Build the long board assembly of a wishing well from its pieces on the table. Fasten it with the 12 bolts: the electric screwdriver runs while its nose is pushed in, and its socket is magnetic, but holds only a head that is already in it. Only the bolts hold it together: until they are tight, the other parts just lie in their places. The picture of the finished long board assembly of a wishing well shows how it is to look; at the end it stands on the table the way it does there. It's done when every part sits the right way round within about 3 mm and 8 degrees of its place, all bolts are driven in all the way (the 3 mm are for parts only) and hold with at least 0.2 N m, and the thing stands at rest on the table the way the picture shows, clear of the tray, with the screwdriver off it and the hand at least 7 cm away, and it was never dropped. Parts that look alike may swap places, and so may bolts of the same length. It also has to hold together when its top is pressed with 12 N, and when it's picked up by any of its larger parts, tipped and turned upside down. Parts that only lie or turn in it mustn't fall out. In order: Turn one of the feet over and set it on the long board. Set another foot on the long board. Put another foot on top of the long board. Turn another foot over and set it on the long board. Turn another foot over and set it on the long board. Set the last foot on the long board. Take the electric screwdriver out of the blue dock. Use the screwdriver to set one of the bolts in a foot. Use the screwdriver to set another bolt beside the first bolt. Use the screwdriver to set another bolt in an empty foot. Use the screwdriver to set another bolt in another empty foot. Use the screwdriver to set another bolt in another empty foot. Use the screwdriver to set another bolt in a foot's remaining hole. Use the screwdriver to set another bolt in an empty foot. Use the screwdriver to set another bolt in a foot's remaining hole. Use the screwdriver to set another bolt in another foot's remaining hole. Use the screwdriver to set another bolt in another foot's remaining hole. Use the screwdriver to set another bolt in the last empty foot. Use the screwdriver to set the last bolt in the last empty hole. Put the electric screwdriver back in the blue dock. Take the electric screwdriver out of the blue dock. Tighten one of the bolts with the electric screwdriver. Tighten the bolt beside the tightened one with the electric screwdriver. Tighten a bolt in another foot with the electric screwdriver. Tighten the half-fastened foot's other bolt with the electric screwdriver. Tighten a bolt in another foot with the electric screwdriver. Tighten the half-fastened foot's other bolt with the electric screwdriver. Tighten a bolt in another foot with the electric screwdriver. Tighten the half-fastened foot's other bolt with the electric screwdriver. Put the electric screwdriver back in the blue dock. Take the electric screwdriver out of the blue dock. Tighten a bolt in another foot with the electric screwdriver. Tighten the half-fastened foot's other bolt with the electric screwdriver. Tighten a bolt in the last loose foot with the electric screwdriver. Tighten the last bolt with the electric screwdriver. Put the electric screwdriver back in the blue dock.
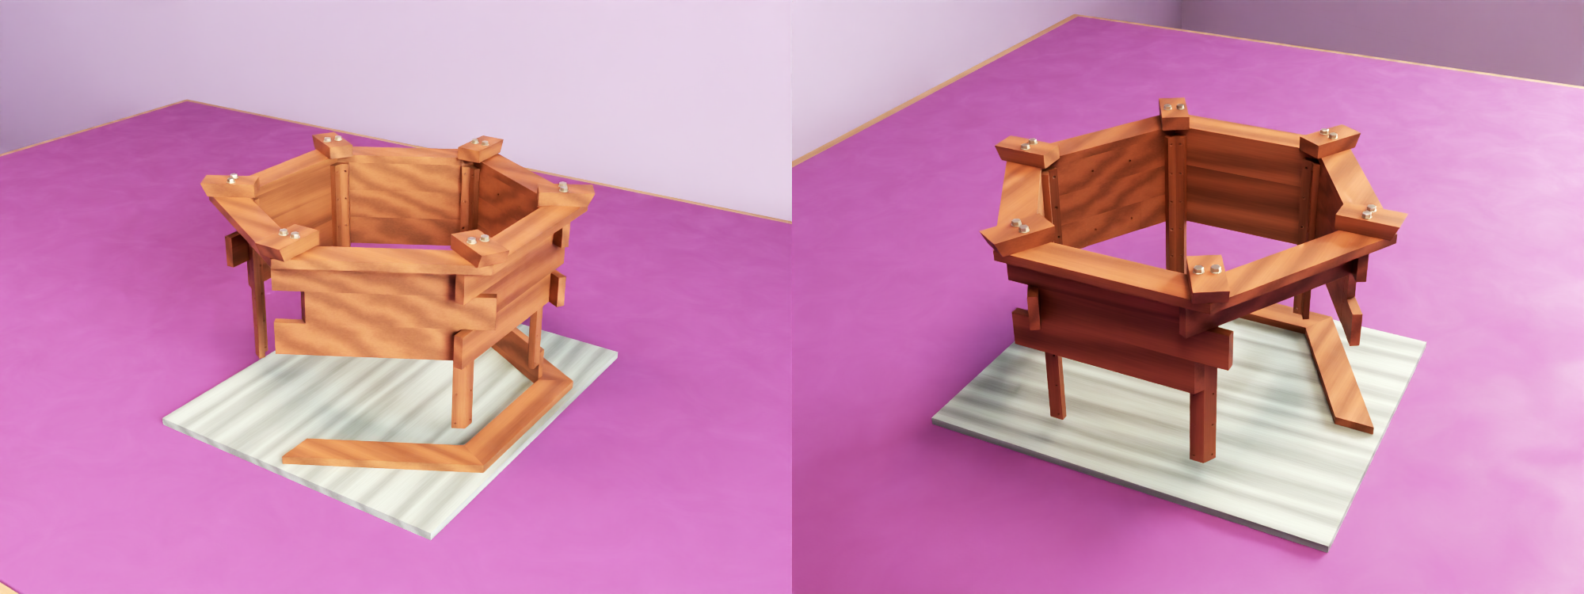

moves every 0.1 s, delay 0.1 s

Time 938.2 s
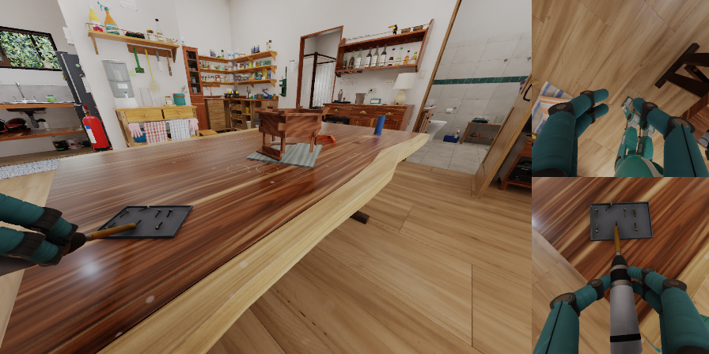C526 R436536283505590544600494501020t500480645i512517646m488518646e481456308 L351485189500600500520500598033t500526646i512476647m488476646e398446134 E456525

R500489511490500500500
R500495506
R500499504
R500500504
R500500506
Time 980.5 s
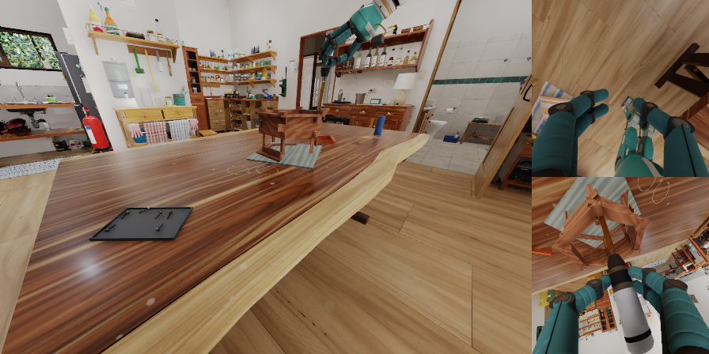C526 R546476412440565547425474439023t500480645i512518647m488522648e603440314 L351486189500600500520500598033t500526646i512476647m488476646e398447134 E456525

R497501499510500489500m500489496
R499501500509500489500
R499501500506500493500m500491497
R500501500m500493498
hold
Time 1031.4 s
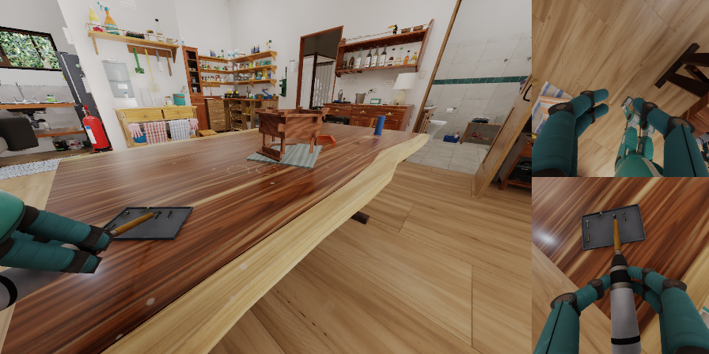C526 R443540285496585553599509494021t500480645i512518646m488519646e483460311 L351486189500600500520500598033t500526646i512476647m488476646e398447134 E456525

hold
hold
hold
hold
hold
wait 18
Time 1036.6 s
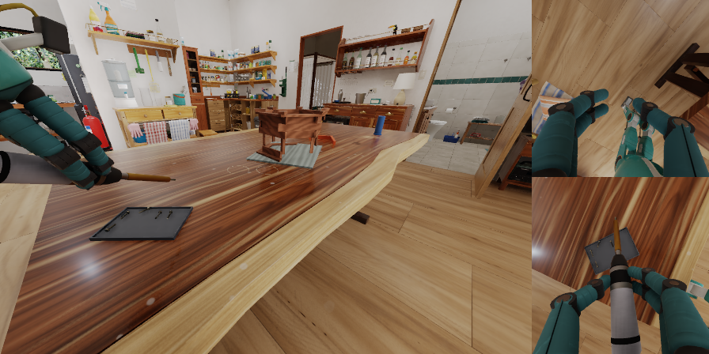C526 R442518300507593537592508462021t500480645i512518646m488519646e497450322 L351486189500600500520500598033t500526646i512476647m488476646e398447134 E456525

R511472547490519505500
R513471545491518506500
R514472544492518506500
R515473545492518506500
R518474545493519507500
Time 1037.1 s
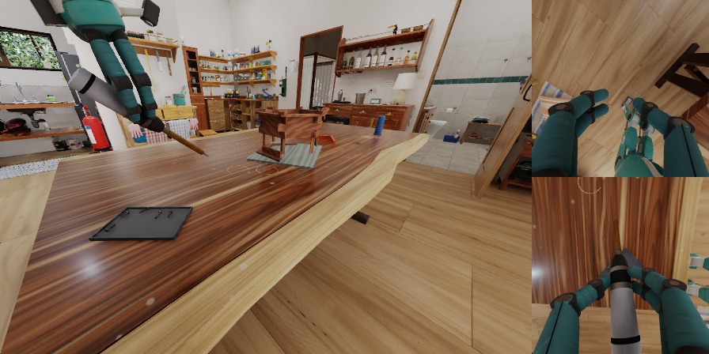C526 R448503325508598516572505431021t500480645i512518646m488519646e516446333 L351486189500600500520500598033t500526646i512476647m488476646e398447134 E456525

R521476544494518508500
R523475545494518508500e534493506
R523476544494517508500
R524476543495517509500
R527479543496518509500
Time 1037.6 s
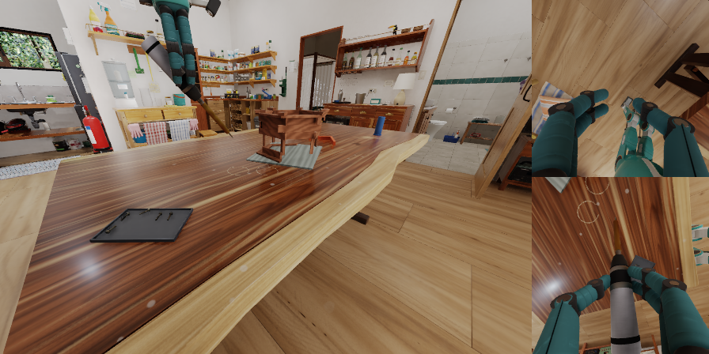C526 R458491349496600502544503410021t500480645i512518646m488519646e534444337 L351486189500600500520500598033t500526646i512476647m488476646e398447134 E456525

R528476542496518509500
R530476541497518509500
R533477538498518510500
R535478537498518510500
R535479536499518510500
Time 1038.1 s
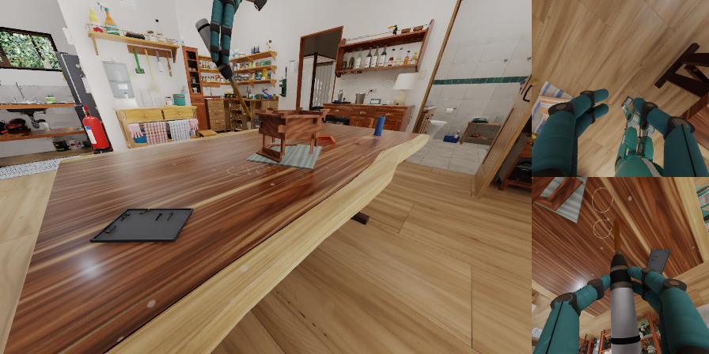C526 R474479372478598499511501401021t500480645i512517646m488518646e550442338 L351487189500600500520500598033t500526646i512476647m488476646e398447134 E456525

R536479536500519511500
R537480533500519511500
R538481531501519511500
R539483530502519511500
R540486530503519511500
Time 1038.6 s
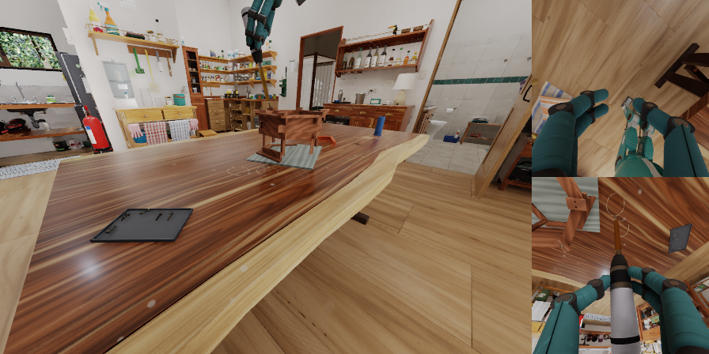C526 R493468391460591508476498403021t500480645i512517646m488518646e565442336 L351487189500600500520500598033t500526646i512476647m488476646e398447134 E456525

R537491528503518510500
R533497523503516508500
R526505517504514507500
R520511512503511506500
R511514507502506503500
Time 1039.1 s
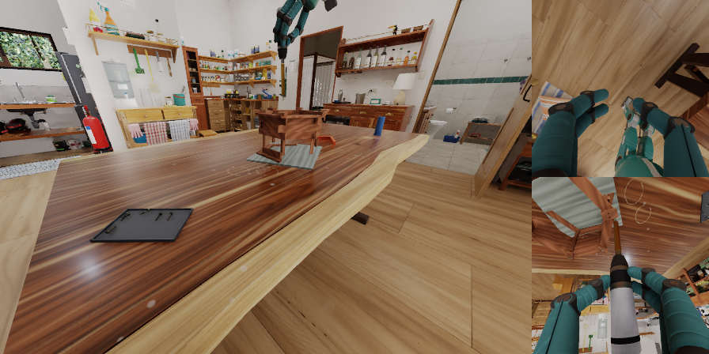C526 R511465406450582528447496415021t500480645i512517646m488518646e580442331 L351487189500600500520500598033t500526646i512476647m488476646e398447134 E456525

R504512503
R500507500500500500500
hold
hold
hold
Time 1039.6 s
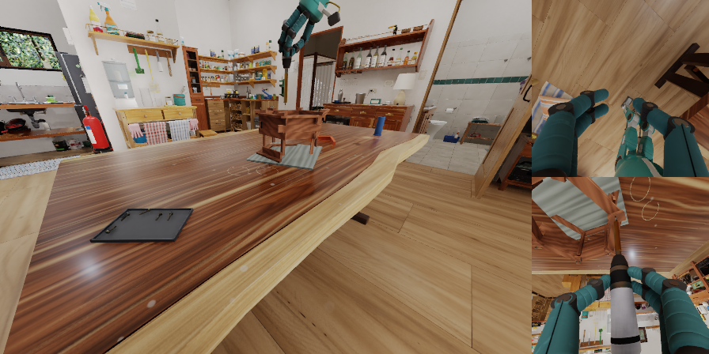C526 R514470408449580532442496418021t500480645i512517646m488518646e584443329 L351487189500600500520500598033t500526646i512476647m488476646e398447134 E456525

hold
hold
hold
hold
hold
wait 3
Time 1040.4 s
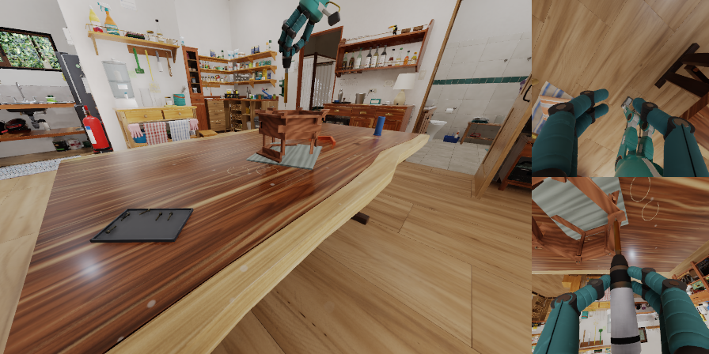C526 R514470408449580532443496418021t500480645i512517646m488518646e584443329 L351487189500600500520500598033t500526646i512476647m488476646e398447134 E456525

hold
hold
hold
hold
hold
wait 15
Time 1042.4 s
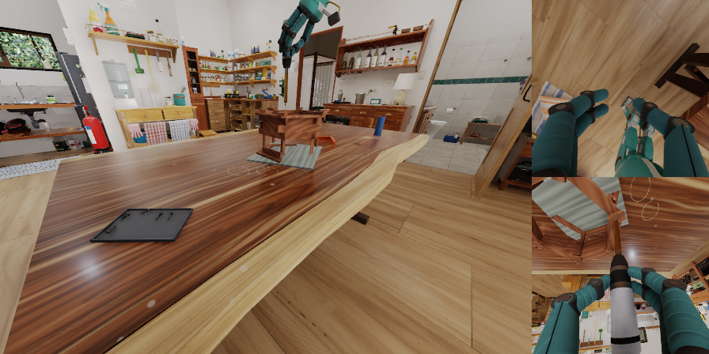C526 R514470408449580532443496418021t500480645i512517646m488518646e584443329 L351487189500600500520500598033t500526646i512476647m488476646e398447134 E456525

hold
hold
hold
hold
hold
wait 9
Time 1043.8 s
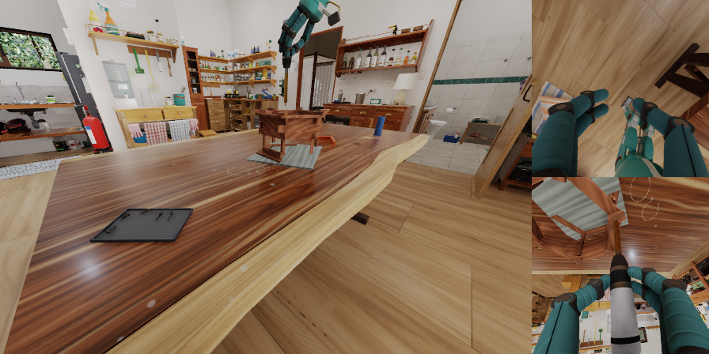C526 R514470408449580532443496418021t500480645i512517646m488518646e584443329 L351487189500600500520500598033t500526646i512476647m488476646e398447134 E456525

hold
R500500500
R499502500
R499504500
R499505500
R500503500
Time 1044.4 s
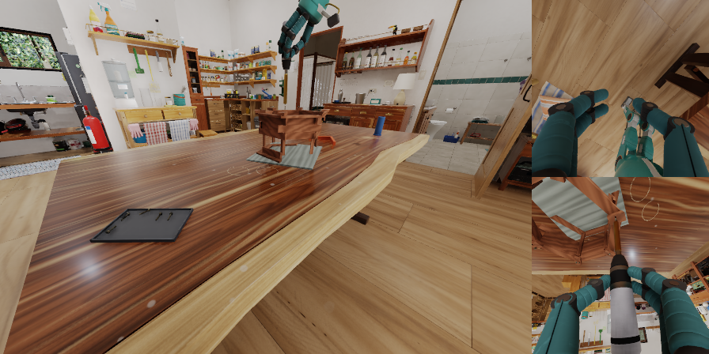C526 R514471408449580532443496418021t500480645i512517646m488518646e584443330 L351487189500600500520500598033t500526646i512476647m488476646e398447134 E456525

R500502500
R500503500
R500504500
R500503499
R500503499
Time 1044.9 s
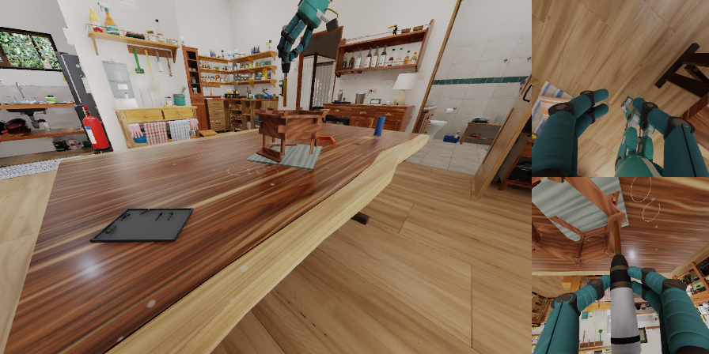C526 R514473408449580532443496418021t500480645i512517646m488518646e584444330 L351487189500600500520500598033t500526646i512476647m488476646e398447134 E456525

R500504500
R500505500
R500504500
R501504500
R501504500
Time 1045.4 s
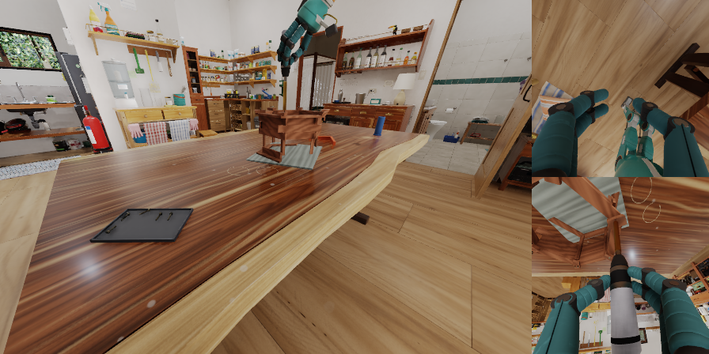C526 R513475408449580532443496418021t500480645i512517646m488518646e585444329 L351487189500600500520500598033t500526646i512476647m488476646e398447134 E456525

R501505500
R500506500
hold
hold
R500505500
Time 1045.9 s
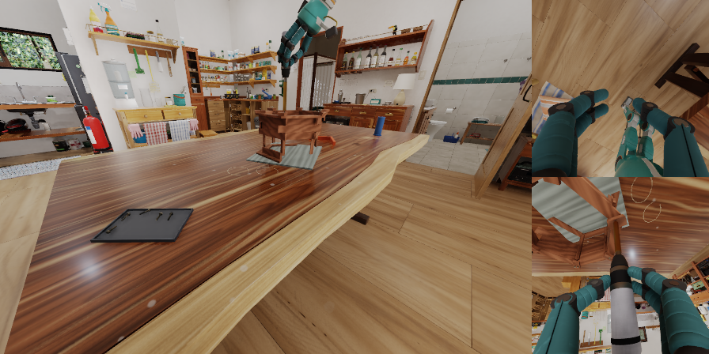C526 R514476408449580532442496418021t500481645i512518646m488519646e585444329 L351487189500600500520500598033t500526646i512476647m488476646e398447134 E456525

hold
hold
hold
R500505501
hold
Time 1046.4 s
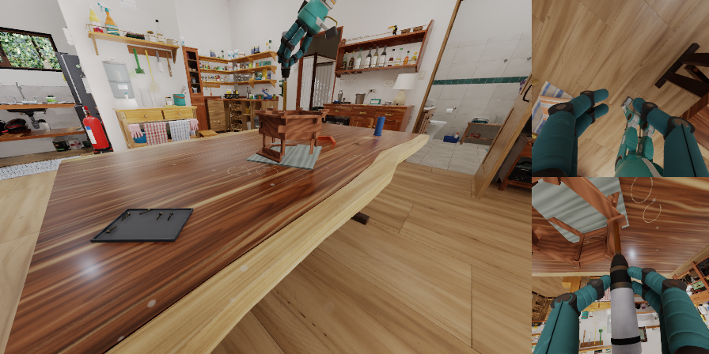C526 R514476408449580532442496418021t500481645i512518646m488519646e585444329 L351487189500600500520500598033t500526646i512476647m488476646e398447134 E456525

hold
hold
hold
hold
hold
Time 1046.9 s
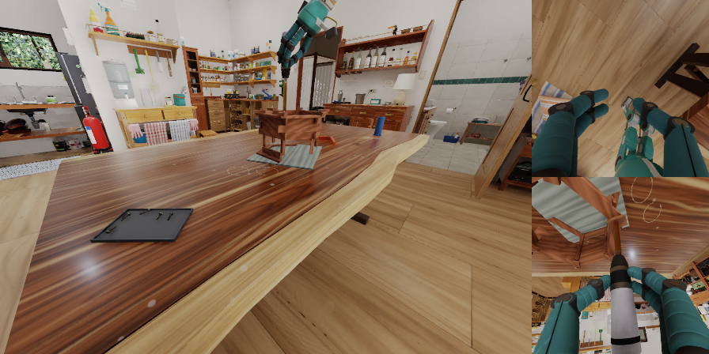C526 R514476408449580532442496418021t500481645i512518646m488519646e585444329 L351487189500600500520500598033t500526646i512476647m488476646e398447134 E456525

hold
R500503500
R500501500
R500498500
R500495500
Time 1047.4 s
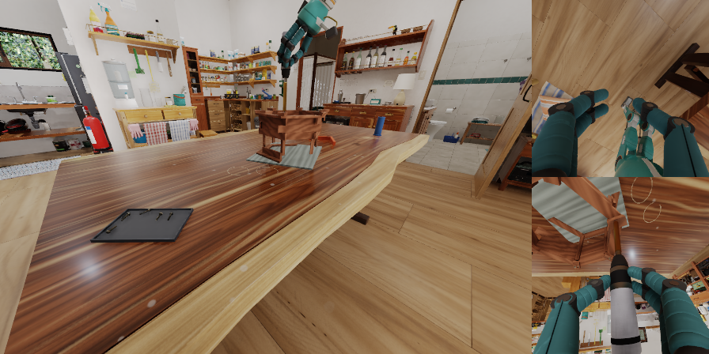C526 R514476408449580532442496418021t500481645i512518646m488519646e585444329 L351487189500600500520500598033t500526646i512476647m488476646e398447134 E456525

R499491500
R498486501
R497487501
R497491502
R498494502
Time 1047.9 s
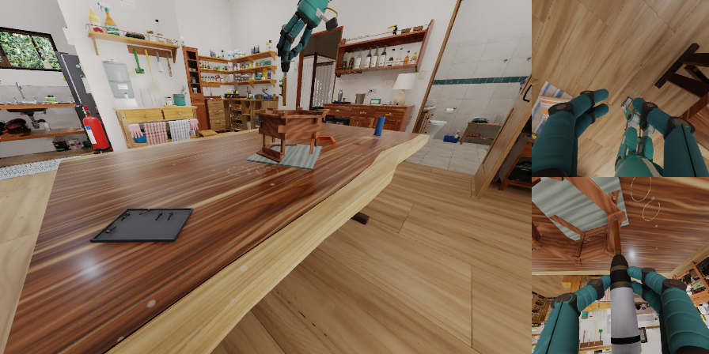C526 R513472409449580532443496418021t500481645i512518646m488519646e583444330 L351486189500600500520500598033t500526646i512476647m488476646e398447134 E456525

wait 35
Rt500525488
hold
hold
hold
hold
hold
hold
hold
hold
Rm500476489
hold
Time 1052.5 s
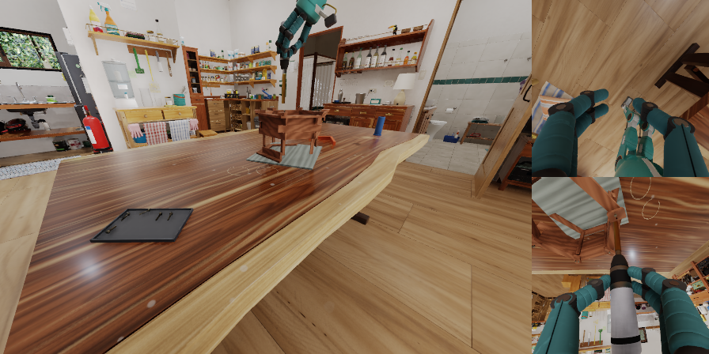C526 R512470409449580532443496418021t500480645i512518646m488518646e582444331 L351487189500600500520500598033t500526646i512476647m488476646e398447134 E456525

hold
hold
hold
hold
hold
hold
hold
hold
hold
hold
hold
hold
hold
hold
hold
Rm500477490
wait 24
R497491498500499499500
R492482494499497498500
R480483485499492496500
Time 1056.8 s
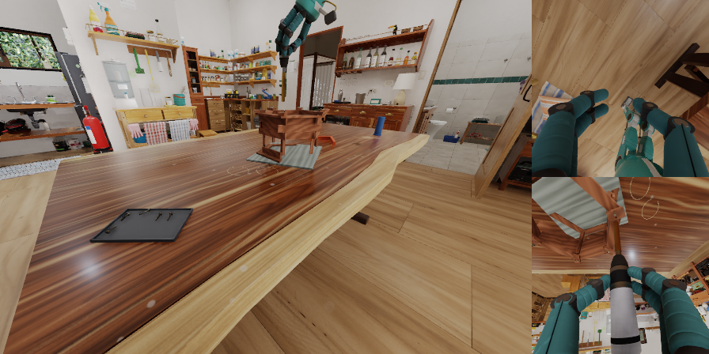C526 R512468408450581531443496418021t500480645i512518646m488518646e581444331 L351487189500600500520500598033t500526646i512476647m488476646e398447134 E456525

R467492475499488493500
R461502469500486490500
R459508466500485490500
R461513466500485490500
R463516466501485490500
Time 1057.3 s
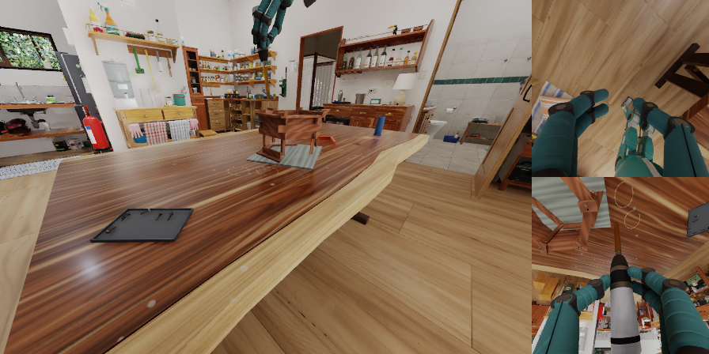C526 R494468393457588519464503407021t500480645i512518646m488518646e572443335 L351487189500600500520500598033t500526646i512476647m488476646e398447134 E456525

R464516464502485491500
R467515463502485491500e482499504
R467515461502486491500
R466516460502486492500
R467519459503485491500
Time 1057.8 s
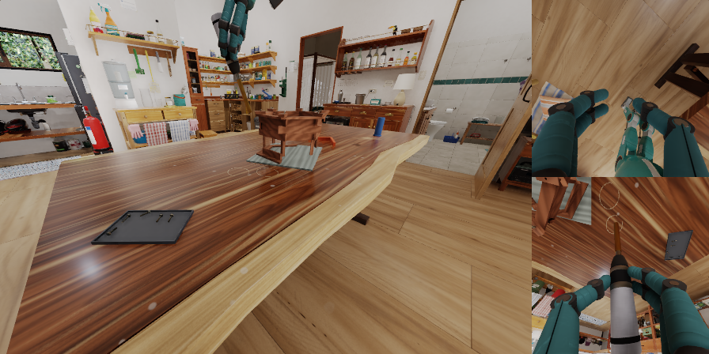C526 R475478373469594513492511401021t500480645i512518646m488518646e561444337 L351487189500600500520500598033t500526646i512476647m488476646e398448134 E456525

R469517461504486492500
R470517460504486492500
R471518459504486492500e469500501
R471519458505486493500
R471520456505486493500
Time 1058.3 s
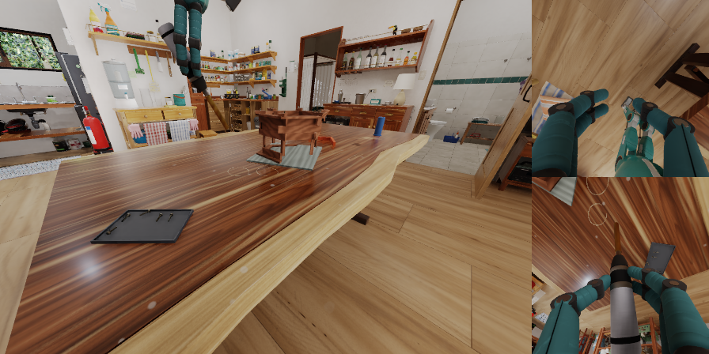C526 R459488350480597513521518404021t500481645i512518646m488518646e546445339 L351487189500600500520500598033t500526646i512476647m488476646e398448134 E456525

R473519456506486493500
R475520457506486493500
R475521456506485494500
R476522456507485495500
R478522457507486495500e461502487
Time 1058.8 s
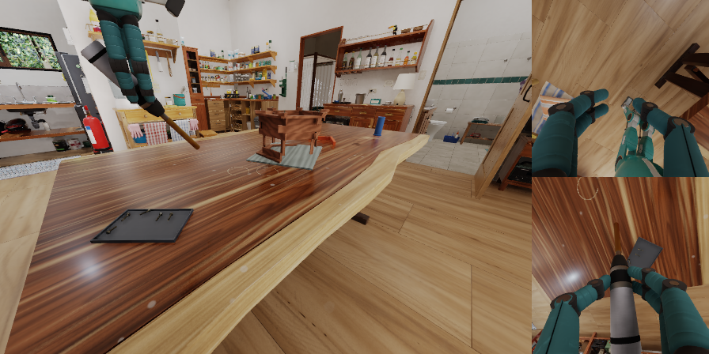C526 R445499327488597521548524416021t500481645i512517646m488518646e526448336 L351487189500600500520500598033t500526646i512476647m488476646e398448134 E456525

R479522456508486495500
R480522455508485495500
R482523455508485495500
R483524454509485496500
R483524455509485497500
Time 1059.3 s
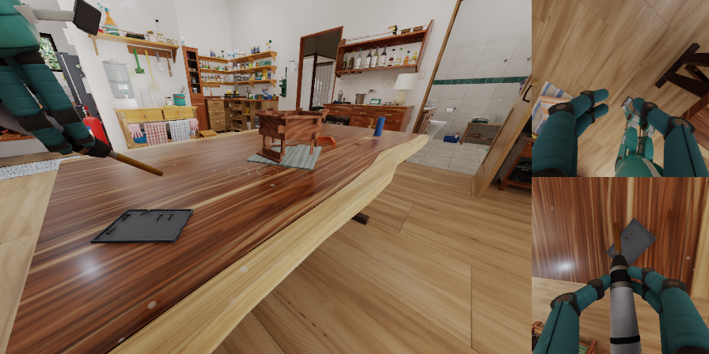C526 R435512303490594533571530437020t500481645i512517646m488518646e504451327 L351487189500600500520500598033t500526646i512476647m488476646e398448134 E456525

R484525455509485497500
R486525456510485498500
R489524459509485499500
R491523463508486499500
R495522471507489499500
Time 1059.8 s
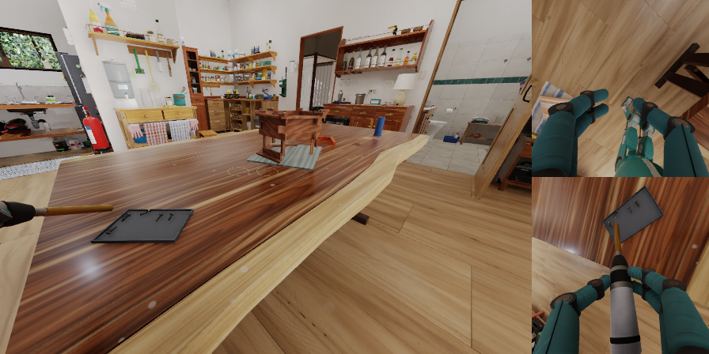C526 R427526279482588545587535465020t500481645i512517646m488518646e485457311 L351487189500600500520500598033t500526646i512476647m488476646e398448134 E456525

R498521479506491500500
R499520487503494500500
R499516494
R499509498
Re498499498
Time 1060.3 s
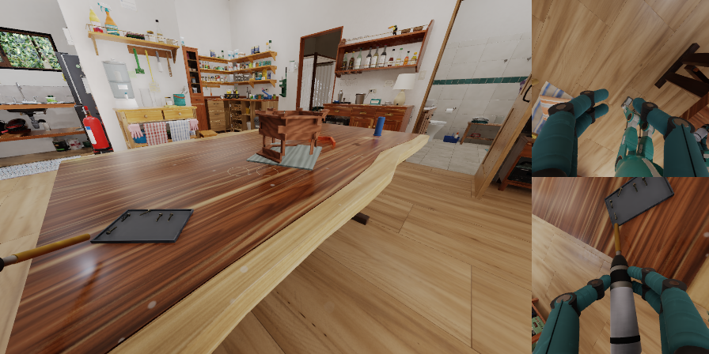C526 R426536271477584549590537478020t500481645i512517646m488518646e478463302 L351487189500600500520500598033t500526646i512476647m488476646e398448134 E456525

hold
hold
hold
hold
hold
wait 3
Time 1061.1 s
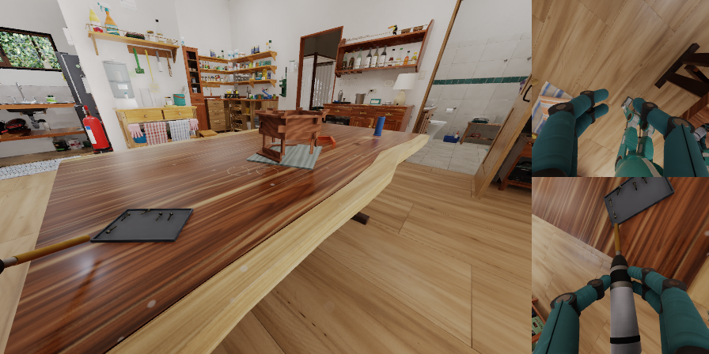C526 R426536271477584549590537478020t500481645i512517646m488518646e478462302 L351487189500600500520500598033t500526646i512476647m488476646e398447134 E456525

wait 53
R500500502
R500500505
R500501509
R500502512
R500504512
R500505511
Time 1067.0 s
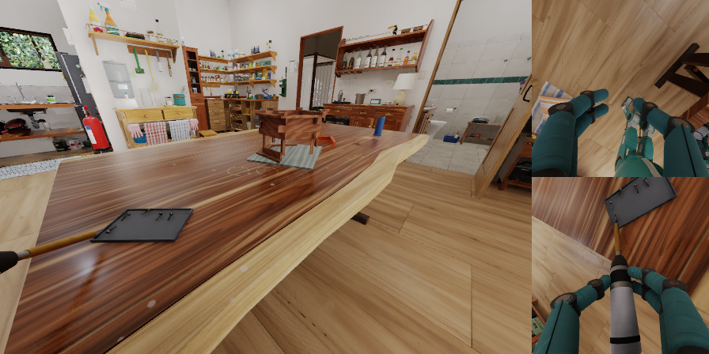C526 R425537275478584549590537478020t500481645i512517646m488518646e479462304 L351487189500600500520500598033t500526646i512476647m488476646e398447134 E456525

R500504509501500500500
R500504506
R500503504
R500502504
R501501503
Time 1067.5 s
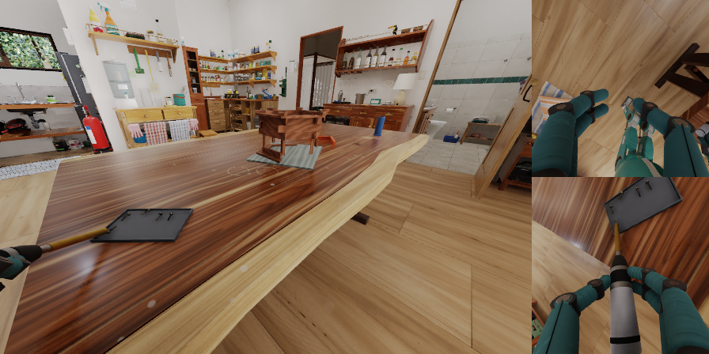C526 R425539279478584549590537478020t500481645i512517646m488518646e481463306 L351487189500600500520500598033t500526646i512476647m488476646e398447134 E456525

R501501502
R500501502
hold
R500501501
R500502501
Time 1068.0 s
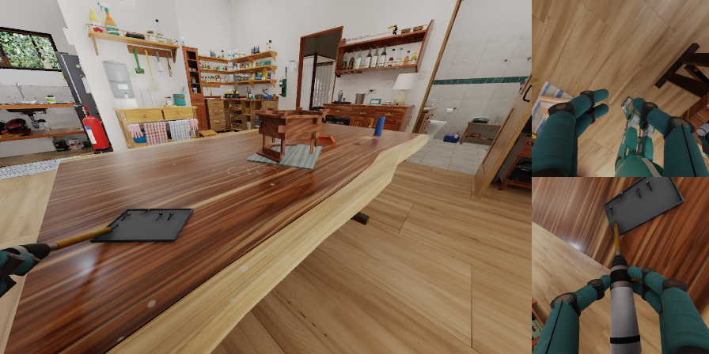C526 R426540280478584549590537478020t500481645i512517646m488518646e481464307 L351487189500600500520500598033t500526646i512476647m488476646e398447134 E456525

R500497504496500500500
R500488510488500500500t500524489
R500482514484500500500m500476489
R501482516483500500500
R501487513488500500500
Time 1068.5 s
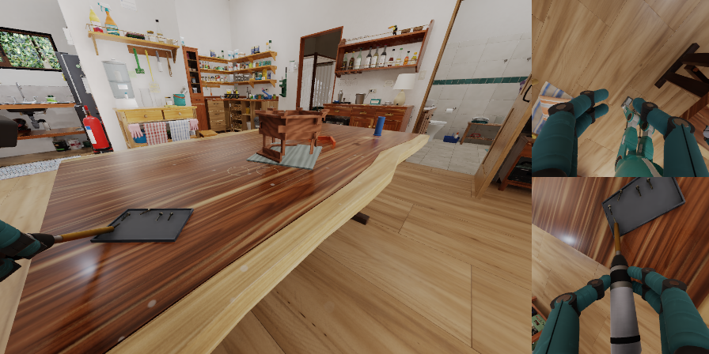C526 R425537284478590537590533473020t500481645i512517646m488518646e487462315 L351487189500600500520500598033t500526646i512476647m488476646e398447134 E456525

R501493508
R502499504499500500500
R502500504
R503499506
R503499508
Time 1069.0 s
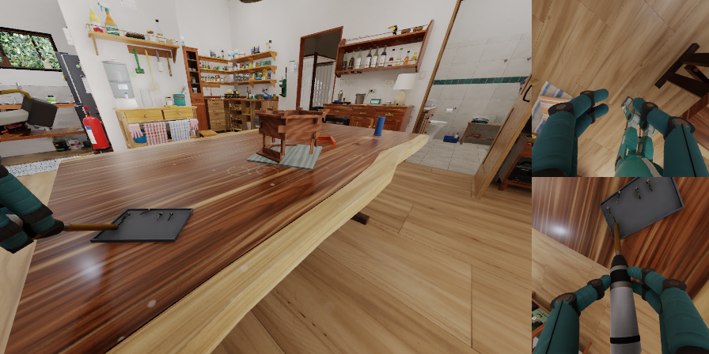C526 R426534288478594527590530469020t500481645i512517646m488518646e494461321 L351487189500600500520500598033t500526646i512476647m488476646e398447134 E456525

R504499509
R504499510
R503500510
R502500509
R501502505503500500500
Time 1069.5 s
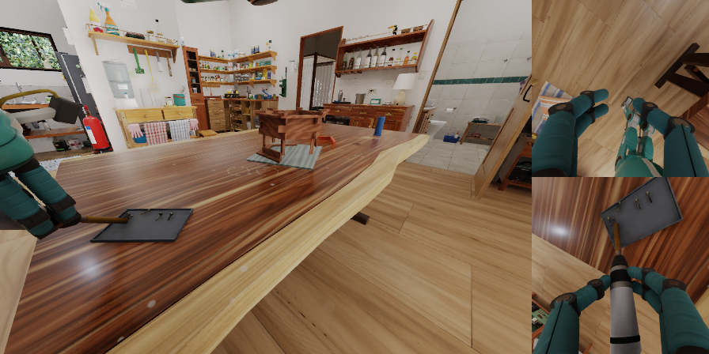C526 R428534293478594527590530469020t500481645i512517646m488518646e497461324 L351487189500600500520500598033t500526646i512476647m488476646e398447134 E456525

R500507498508500500500
R499511493512500500500
R499512491512500500500
R500511493511500500500
R501510495509500500500
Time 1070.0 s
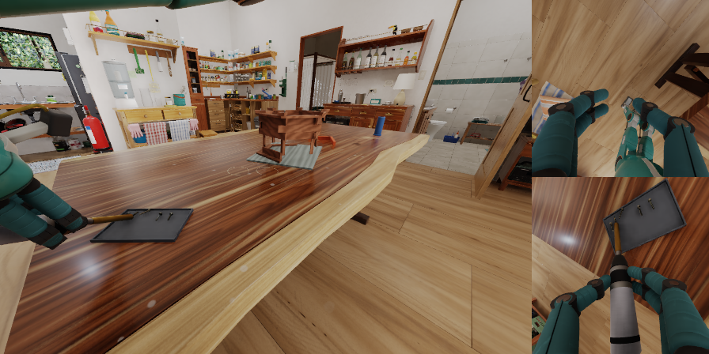C526 R428538293478589540590534474020t500481645i512517646m488518646e492462319 L351487189500600500520500598033t500526646i512476647m488476646e398447134 E456525

R501507496507500500500
hold
hold
hold
hold
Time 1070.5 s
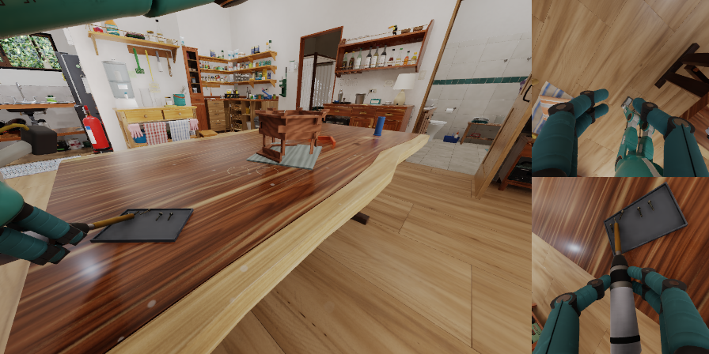C526 R428541291478584549590537478020t500481645i512517646m488518646e487464315 L351487189500600500520500598033t500526646i512476647m488476646e398447134 E456525

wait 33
R500499501
hold
R500500502
R500500502
R500500502
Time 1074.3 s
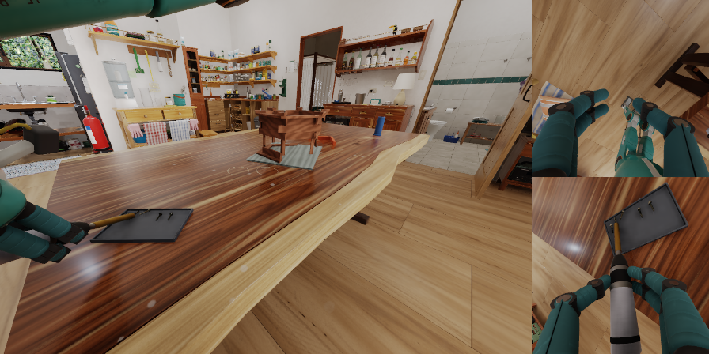C526 R428541292478584549590537478020t500481645i512517646m488518646e488464315 L351487189500600500520500598033t500526646i512476647m488476646e398447134 E456525

R500499502e500496500
R500499502
R500499502
R500499502
hold
hold
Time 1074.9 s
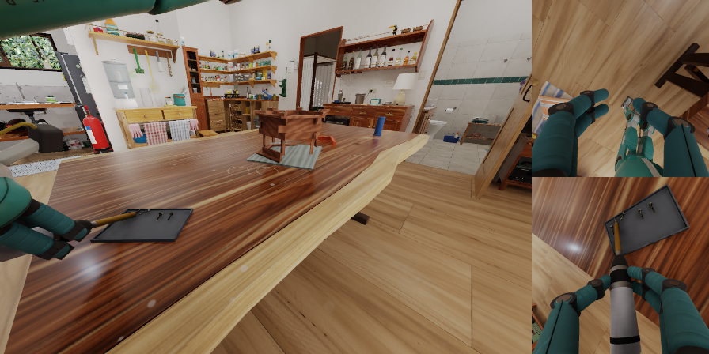C526 R428541293478584549590537478020t500481645i512517646m488518646e488463315 L351487189500600500520500598033t500526646i512476647m488476646e398447134 E456525

hold
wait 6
R500500502
hold
hold
R500500502500501501500
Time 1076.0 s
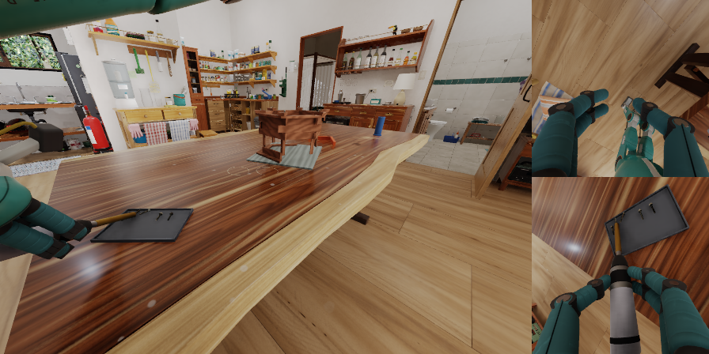C526 R428541293478584549590537478020t500481645i512517646m488518646e488463315 L351487189500600500520500598033t500526646i512476647m488476646e398447134 E456525

R500500502500501502500
R500502501502501501500
R500504500503501502500
R500505500504503507500
R501505500504504508500i500482493
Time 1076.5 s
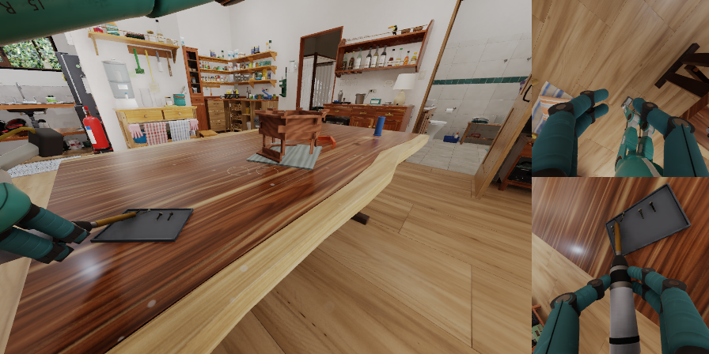C526 R428541293475582552588541477020t500480645i512517646m488518646e487464315 L351487189500600500520500598033t500526646i512476647m488476646e398447134 E456525

R500505501503500500500
R499504501503496491500
R499503501503495486500
R499503501503496488500
R500503501503499498500
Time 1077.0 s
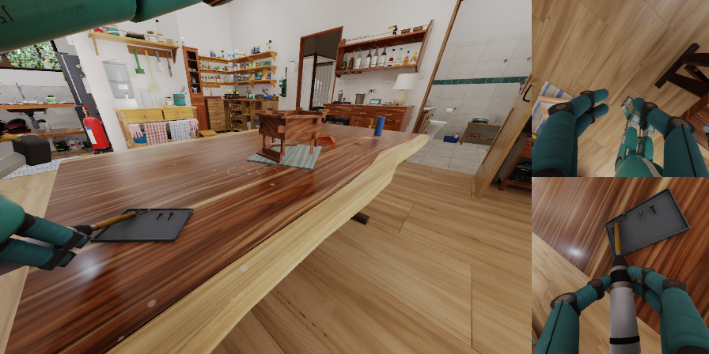C526 R428543292480581556592534483020t500481645i512517646m488518646e484465311 L351487189500600500520500598033t500526646i512476647m488476646e398447134 E456525

R501505501504502506500
R502506501504503507500
R501505501504502505500
R500503502
R500502502
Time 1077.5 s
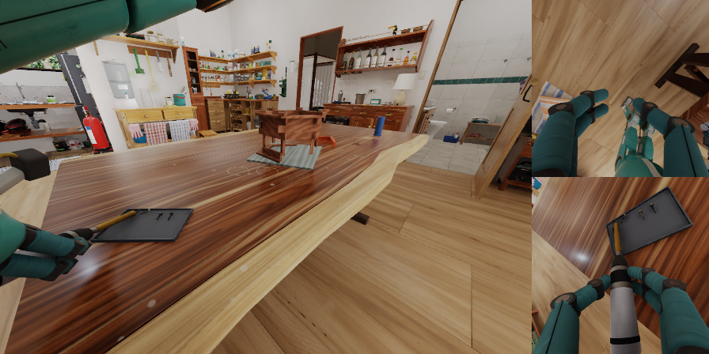C526 R428545291476575561589542483020t500481645i512517646m488518646e483467309 L351487189500600500520500598033t500526646i512476647m488476646e398447134 E456525

R501500501
R501499498
R500497497
R499495494
R499493491
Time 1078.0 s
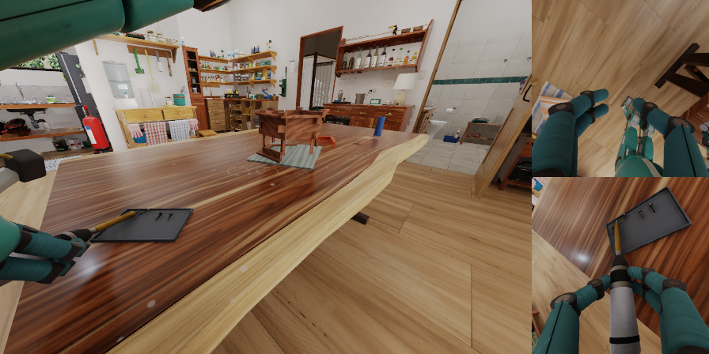C526 R428545291476575561589542483020t500480645i512517646m488518646e482467308 L351487189500600500520500598033t500526646i512476647m488476646e398447134 E456525

R497492488
R494492486
R493494487
R495496492
hold
